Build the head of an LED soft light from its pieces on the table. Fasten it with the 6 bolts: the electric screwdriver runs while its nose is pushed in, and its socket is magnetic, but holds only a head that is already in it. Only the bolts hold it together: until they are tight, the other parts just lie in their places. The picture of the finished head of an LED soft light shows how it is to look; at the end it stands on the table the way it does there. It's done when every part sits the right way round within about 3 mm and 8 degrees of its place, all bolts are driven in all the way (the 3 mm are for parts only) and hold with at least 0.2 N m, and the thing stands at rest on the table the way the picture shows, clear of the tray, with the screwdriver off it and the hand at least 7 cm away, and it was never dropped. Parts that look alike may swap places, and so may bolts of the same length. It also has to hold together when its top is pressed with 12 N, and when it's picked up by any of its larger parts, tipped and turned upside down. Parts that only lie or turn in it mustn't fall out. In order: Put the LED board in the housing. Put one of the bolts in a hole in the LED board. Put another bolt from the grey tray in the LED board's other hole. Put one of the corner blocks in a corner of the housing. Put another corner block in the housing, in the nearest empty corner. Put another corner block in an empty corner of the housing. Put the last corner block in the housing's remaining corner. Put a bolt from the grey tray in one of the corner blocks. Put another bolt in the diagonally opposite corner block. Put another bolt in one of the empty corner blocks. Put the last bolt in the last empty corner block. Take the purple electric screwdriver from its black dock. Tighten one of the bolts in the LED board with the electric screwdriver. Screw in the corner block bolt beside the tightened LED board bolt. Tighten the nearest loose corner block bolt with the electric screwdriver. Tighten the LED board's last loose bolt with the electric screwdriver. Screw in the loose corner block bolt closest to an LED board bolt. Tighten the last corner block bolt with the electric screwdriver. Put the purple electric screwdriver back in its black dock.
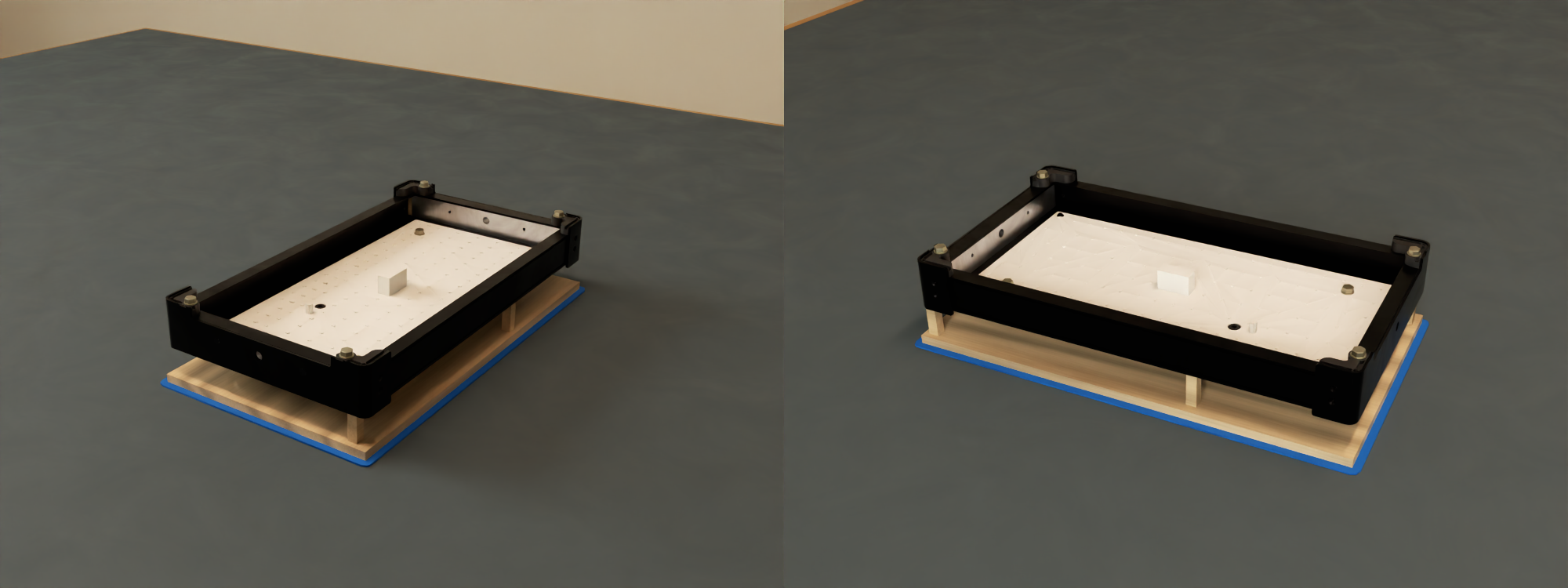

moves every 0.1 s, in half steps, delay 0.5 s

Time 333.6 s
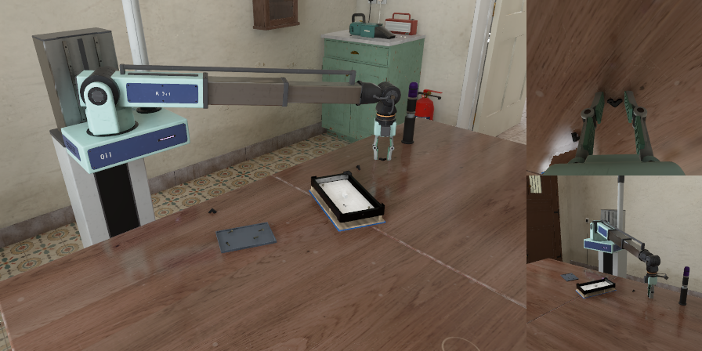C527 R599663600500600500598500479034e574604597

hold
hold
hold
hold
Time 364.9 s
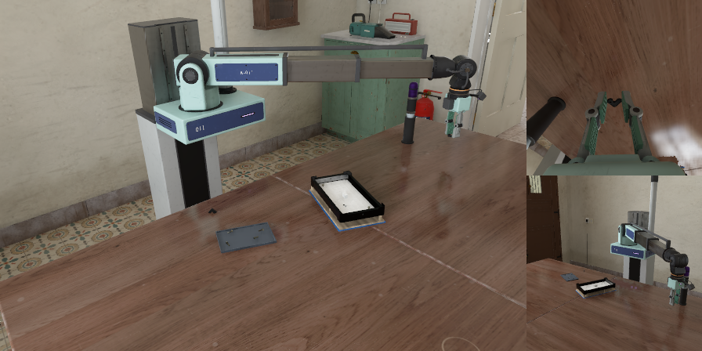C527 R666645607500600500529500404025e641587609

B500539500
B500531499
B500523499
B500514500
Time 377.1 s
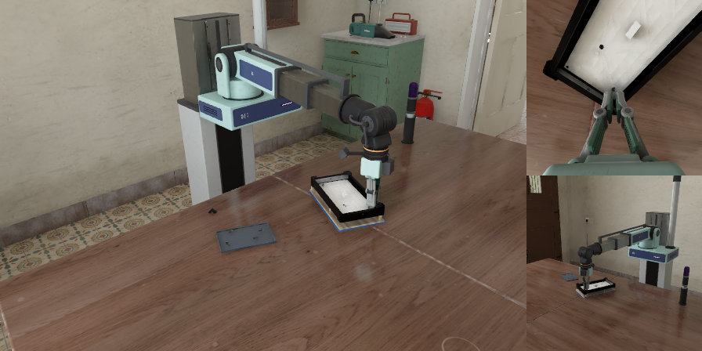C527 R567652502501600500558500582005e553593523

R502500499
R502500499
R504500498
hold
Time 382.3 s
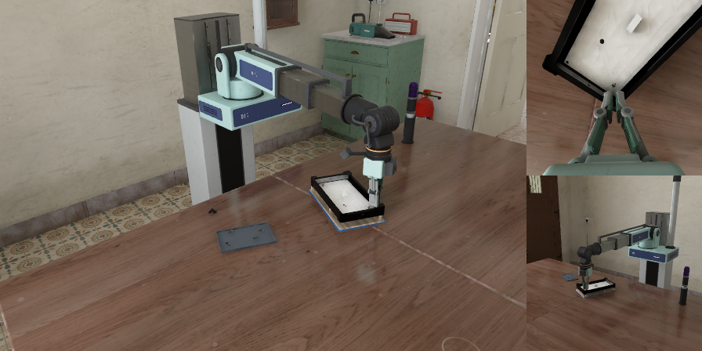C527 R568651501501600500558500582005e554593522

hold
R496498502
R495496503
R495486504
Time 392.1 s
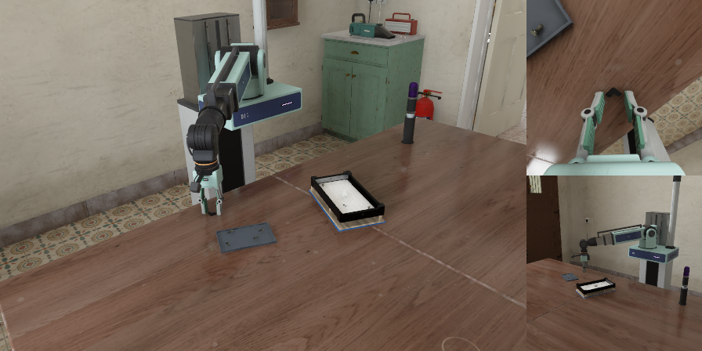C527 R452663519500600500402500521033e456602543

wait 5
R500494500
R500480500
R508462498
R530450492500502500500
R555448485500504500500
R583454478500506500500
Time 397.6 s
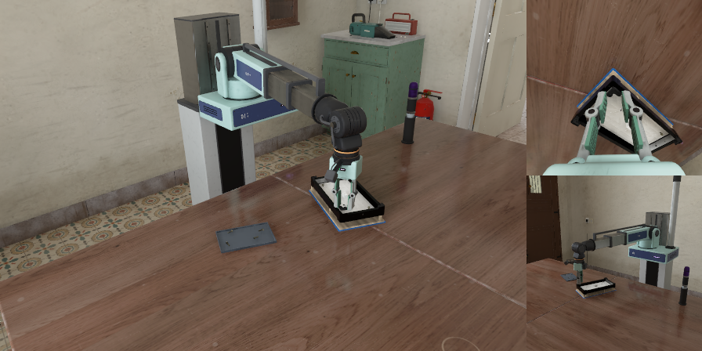C527 R546649496500600500414500551025e535591518

R500506500
R500504500
R500504500
R500500500
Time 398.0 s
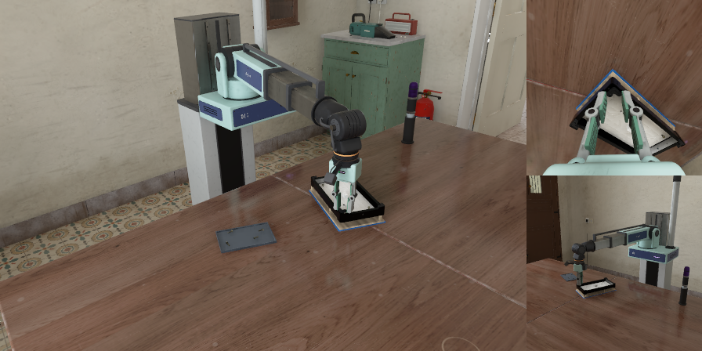C527 R545651495500600500414500551025e535592518

hold
hold
hold
hold
hold
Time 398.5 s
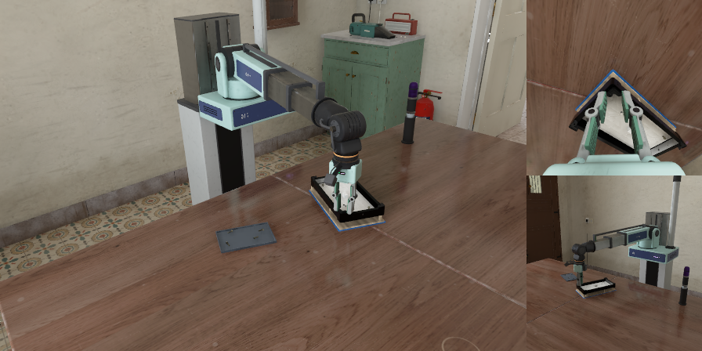C527 R545652495500600500414500551025e535593518

hold
R500500500500500500515
R500500500500500500507
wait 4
R501500502500498500500
R503500507500494500500
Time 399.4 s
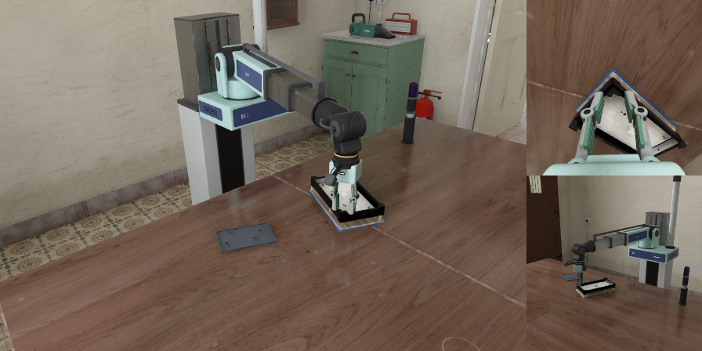C527 R545652495500600500414500551032e535593518

R508500512500490500500
R509498514500488500500
R508498512500490500500
hold
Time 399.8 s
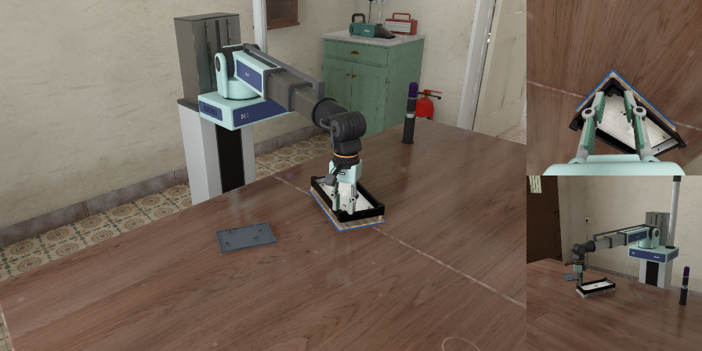C527 R545652495500600500414500551032e535593518

R502500504
hold
R500500500500500500476
hold
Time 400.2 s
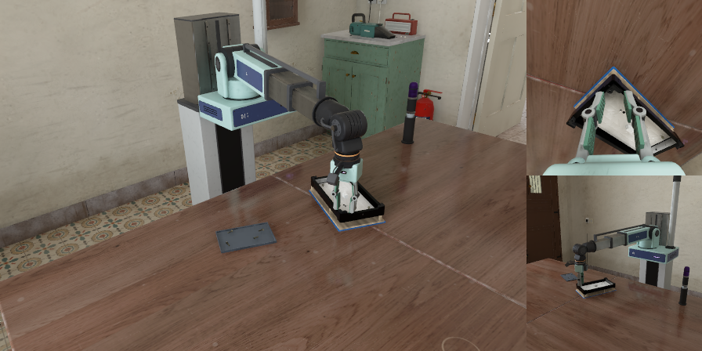C527 R547651497500600500411500546032e536593520

hold
hold
hold
hold
hold
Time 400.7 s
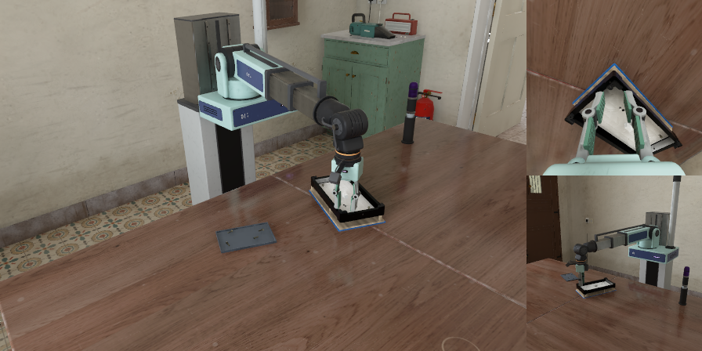C527 R547651498500600500411500545032e537593520

hold
hold
hold
hold
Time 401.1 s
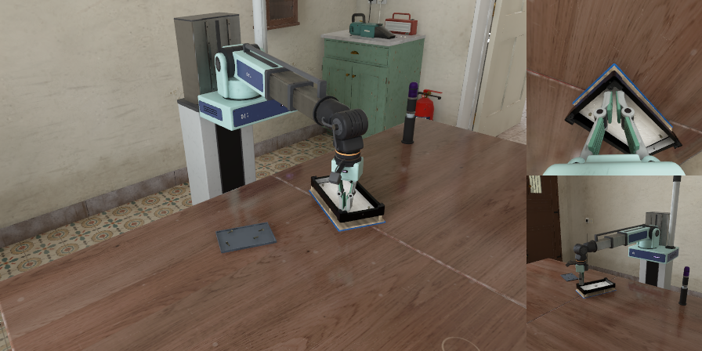C527 R547651498500600500411500545005e537593520

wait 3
R499500498
R498500496
R497500495
R497500493
hold
R497500495
R498500496
R498500496
R498500496
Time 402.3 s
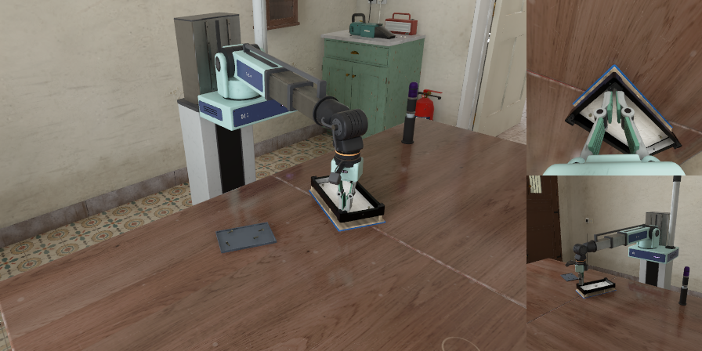C527 R547651497500600500411500545005e536593520

R498500496
hold
hold
R499502498
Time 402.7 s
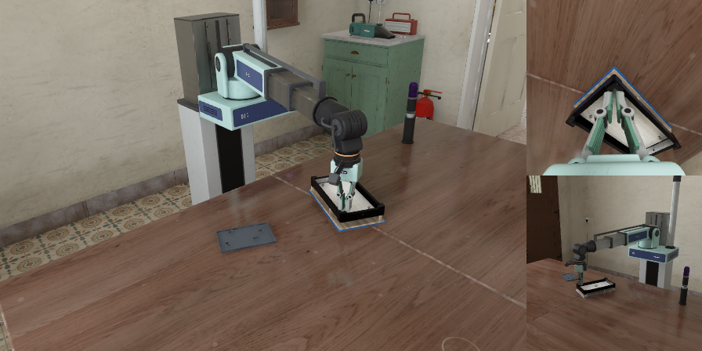C527 R546651496500600500411500545005e536593519

hold
R500500496
hold
hold
R500500500
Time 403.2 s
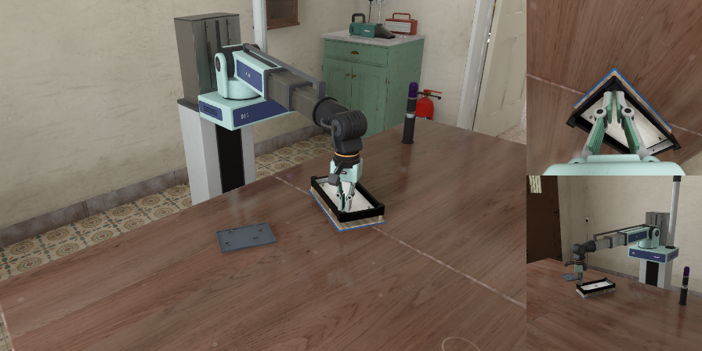C527 R546651496500600500411500545005e536593518

hold
hold
hold
hold
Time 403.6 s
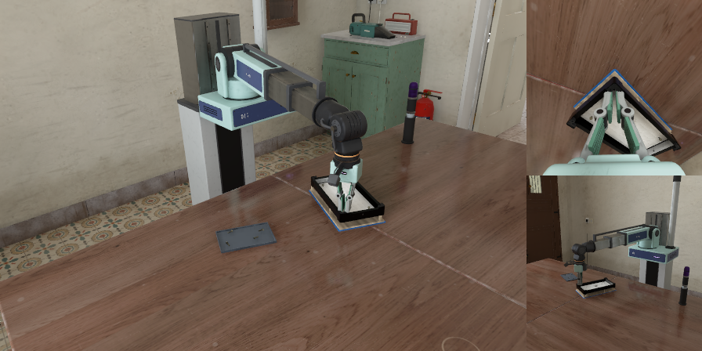C527 R546651495500600500411500545005e536593518

hold
hold
hold
hold
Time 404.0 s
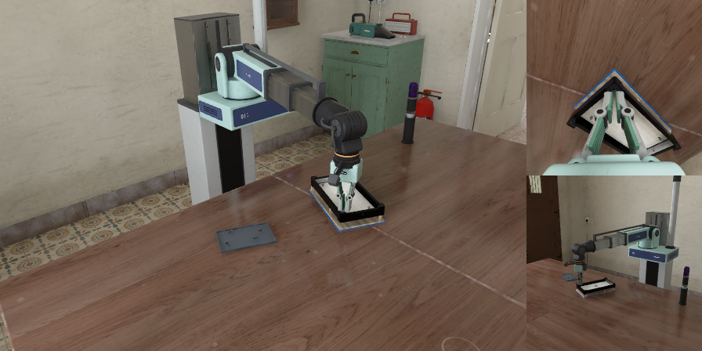C527 R546651496500600500411500545005e536593518

hold
hold
hold
hold
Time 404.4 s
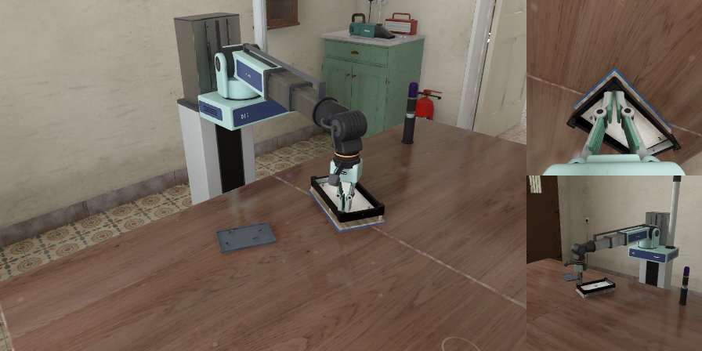C527 R546651496500600500411500545005e536593518

hold
hold
hold
hold
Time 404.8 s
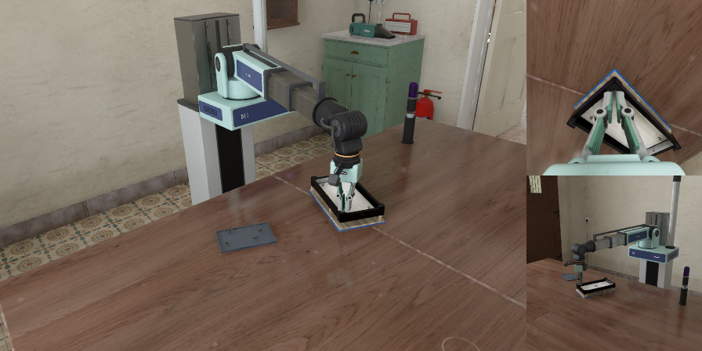C527 R546651496500600500411500545005e536593518

hold
hold
hold
hold
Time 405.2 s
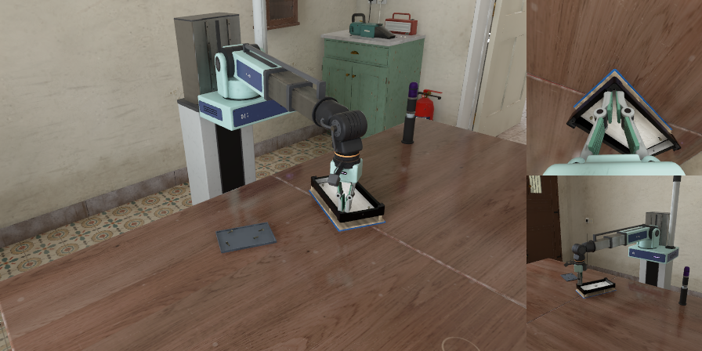C527 R546651496500600500411500545006e536593518

hold
hold
hold
hold
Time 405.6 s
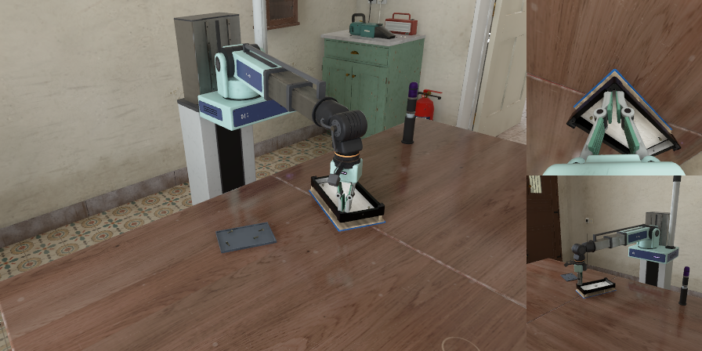C527 R546651496500600500411500545005e536593518

hold
hold
hold
hold
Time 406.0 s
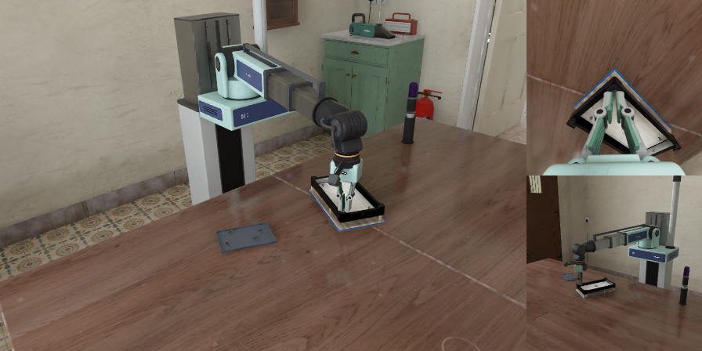C527 R546651496500600500411500545005e536593518

hold
hold
hold
hold
hold
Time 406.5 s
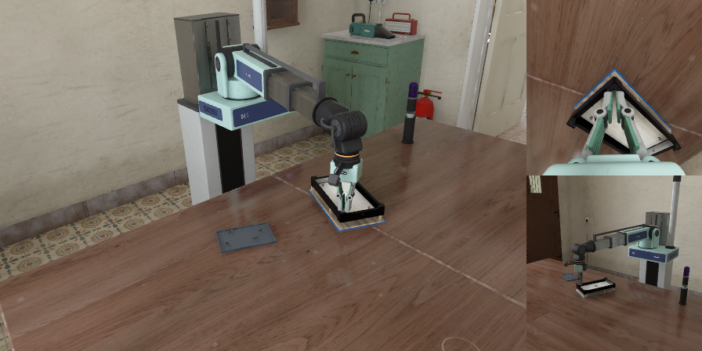C527 R546651496500600500411500545005e536593518

hold
hold
hold
hold
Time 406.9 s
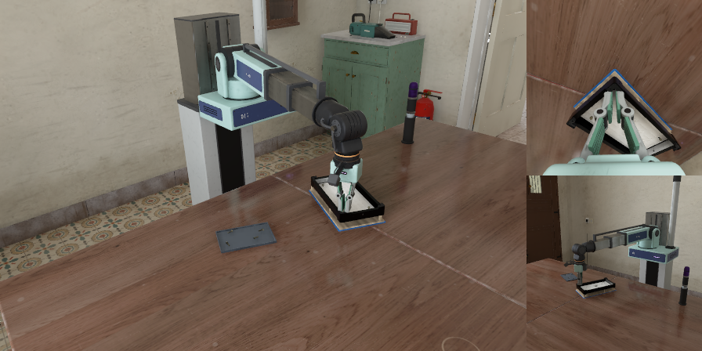C527 R546651496500600500411500545005e536593518

hold
hold
hold
hold
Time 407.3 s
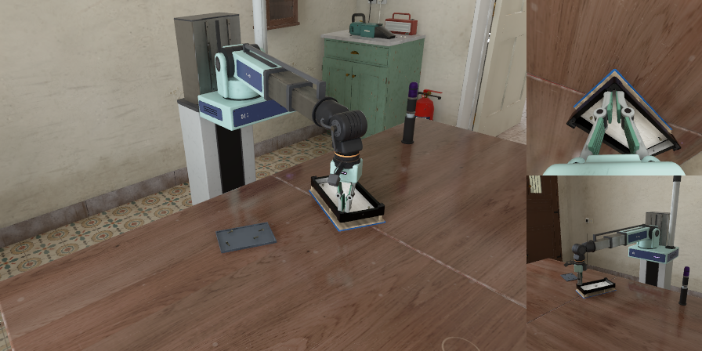C527 R546651496500600500411500545005e536593518

hold
hold
hold
R500500500500500500503
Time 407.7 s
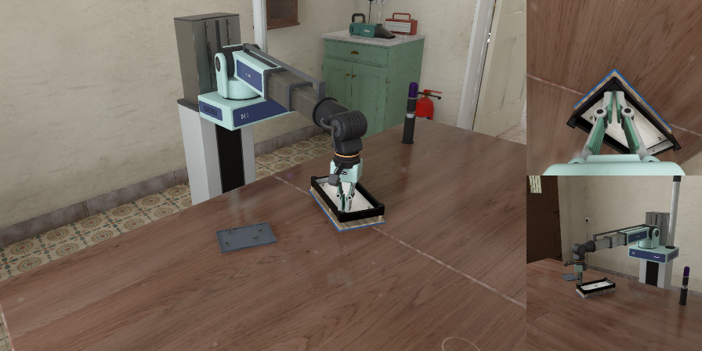C527 R546651496500600500411500545005e536593518

hold
R501500502
R502498504
R503488505
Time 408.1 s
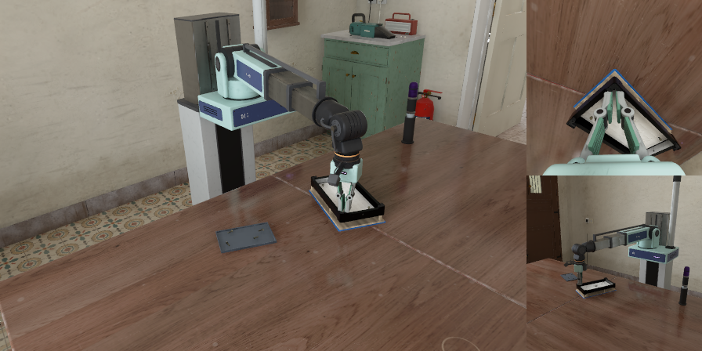C527 R546651496500600500411500545005e536593518

R503470505
R493460503502488499505
R474460501504466498500
R453472498505440497506
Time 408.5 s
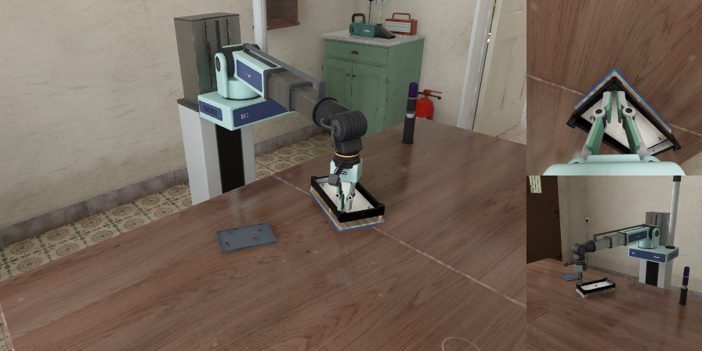C527 R546651496500600500411500545008e536593518

R437488497508418498500
R427498495509406500503
R423502493509400500500
R421502493510398502500
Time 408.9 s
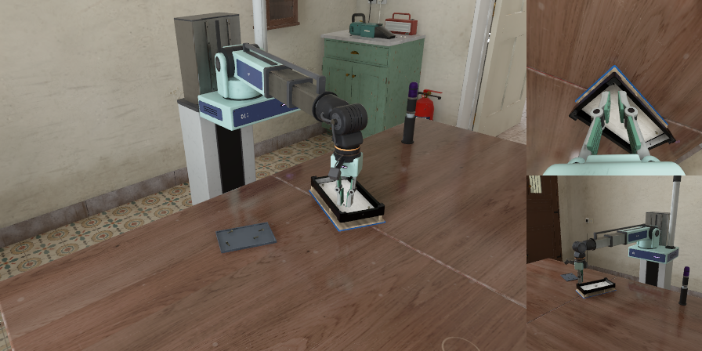C527 R545646496500600501408500539013e535588519

R422500495511398504500
R423500497510398506500
R424500499508398507500
R421502498510398511500
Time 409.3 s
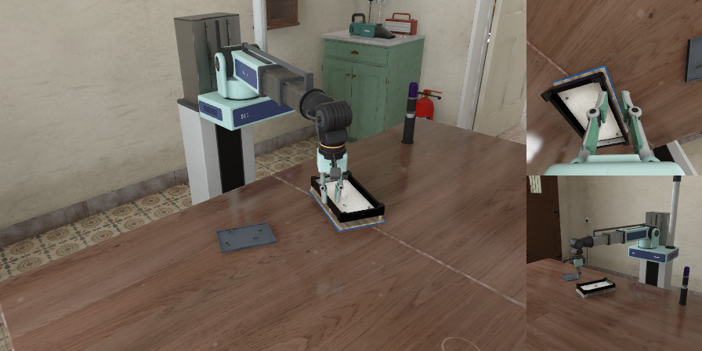C527 R533644496499600505401500487022e525586516

R422506495511400519500
R427510491516408534500
R433514490518418551500
R440516491516430570500
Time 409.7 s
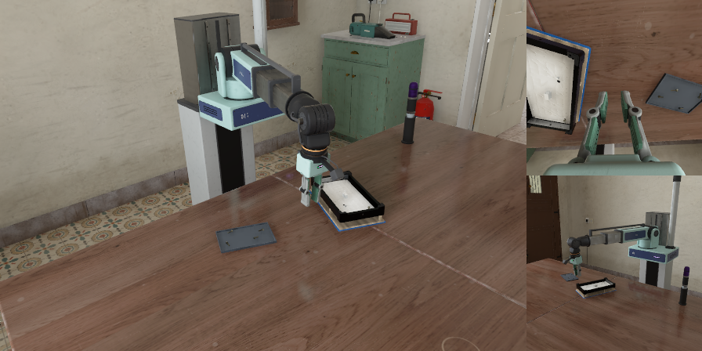C527 R519644495492599509426500432022e517587514

R448518494510440582500
R455518495501446586500
R460518495495450582500
R464520495491454573500
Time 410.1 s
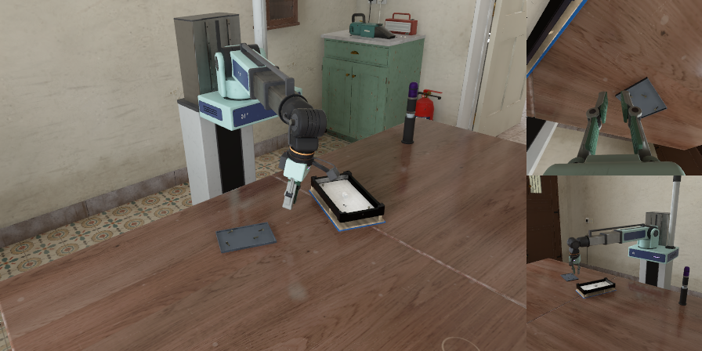C527 R506646494471595507474500403022e516590514

R473522495488462563500
R484526494489472545500
R493532495
R498528496
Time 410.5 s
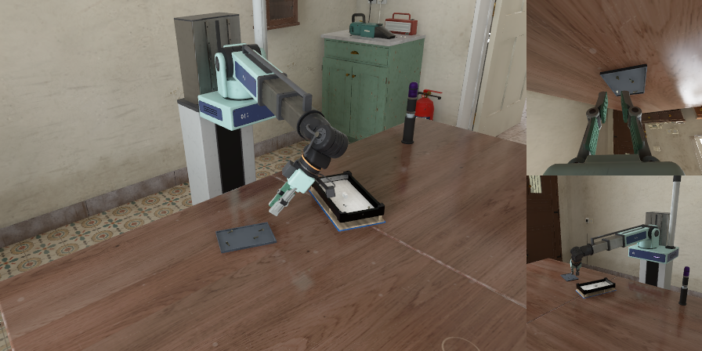C527 R497649493429570494509500400022e528605519

R499518498499498503500
hold
R500502500
hold
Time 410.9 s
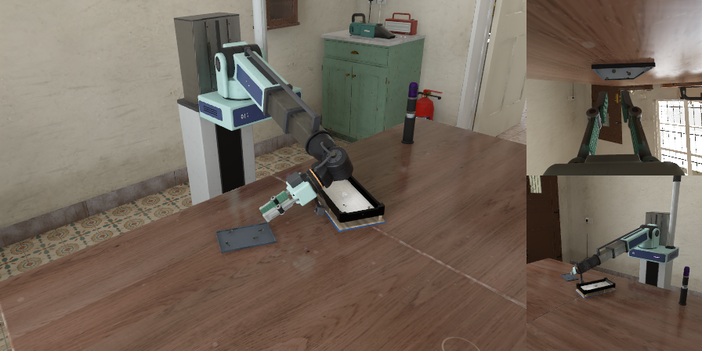C527 R494654492414545475528500404022e532621528

hold
hold
hold
hold
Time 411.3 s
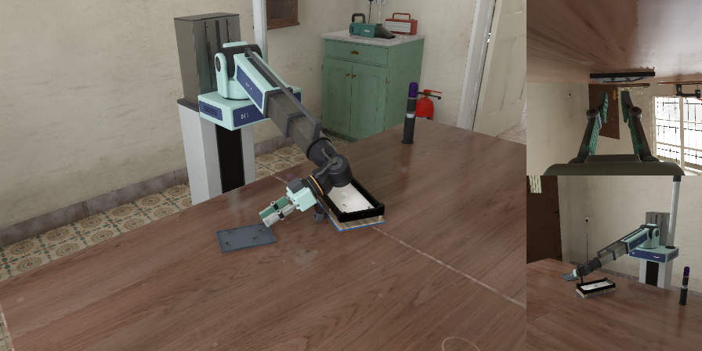C527 R494656492414544475528500404022e532623528

hold
R500502500500500500496
R497506499
R495512498500500500493
R493514499
R493514499500502500497
R493512499
R495512498
R496512500
R496510500
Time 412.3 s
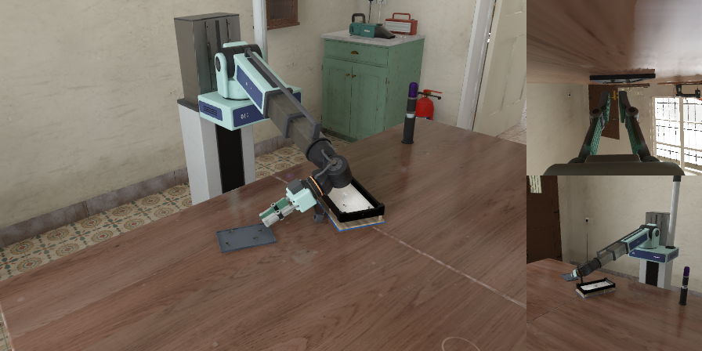C527 R493657491414544475528500404015e532625528

R496510500
R495510498500500500503
R497508499500500500503
R499506498500500500503
